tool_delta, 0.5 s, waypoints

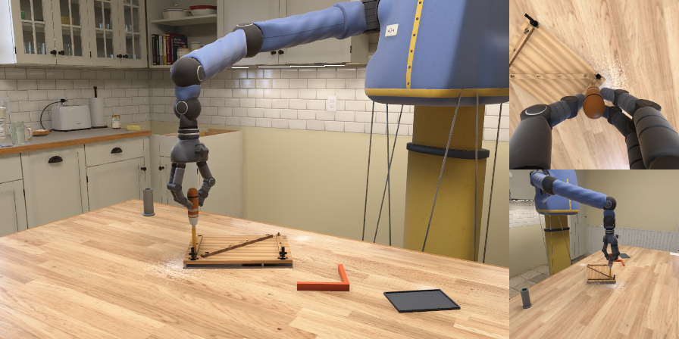R -180 334 1276, 3 100 -7, -80 -2 -60, 18, tips 0 -25 175, 15 19 176, -15 13 176. Base. Camera 523, 0 19 98, 100 0 0

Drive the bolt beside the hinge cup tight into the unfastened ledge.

R501501498501501486486t500519492i500476489m500495498 B500500500
